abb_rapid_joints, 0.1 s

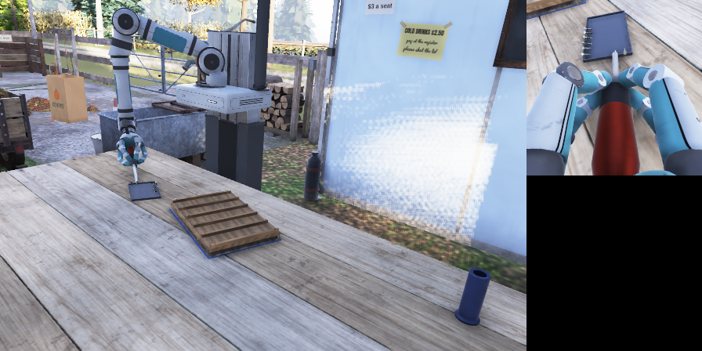R joints 35 61 120 82 67 -28, 456 5 816, 41 83 -38, 24 -51 -83, 20, tips 0 -19 145, 18 -5 145, 11 15 145, -10 14 145, -16 -5 146. Torso joints 716. Base. Camera 1209 1268 1293, -73 -59 -34, -65 76 5
MoveAbsJ [34.7,61.2,120.4,82.2,67.4,-28.1], vmax, fine, tool0;
g_MoveTo 20.4;
Set_thumb [0.0,-18.6,145.3];
Set_index [18.5,-5.5,145.5];
Set_middle [11.3,14.9,145.3];
Set_ring [-9.7,14.3,145.2];
Set_little [-16.4,-5.3,145.8];
Set_torso [715.5];
Set_base [0.0,0.0,0.0];

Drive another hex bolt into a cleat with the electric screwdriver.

MoveAbsJ [34.4,61.4,120.2,82.5,67.3,-28.2], vmax, fine, tool0;
g_MoveTo 5.2;
Set_thumb [3.0,0.4,133.3];
Set_index [-10.6,7.6,122.5];
Set_middle [-3.7,-10.0,125.4];
Set_ring [8.3,-8.7,124.2];
Set_little [6.6,1.8,130.8];
Set_base [0.0,0.1,0.0];
